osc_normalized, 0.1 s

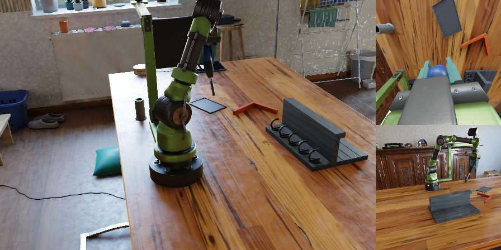R 205 382 1003, -6 3 -100, 98 20 -5, 40. Camera -171 -1057 1447, 18 88 -44, 97 -22 -4

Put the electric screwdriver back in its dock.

[-0.130, 0.061, 0.012, 0.021, 0.041, 0.138, 1.00]
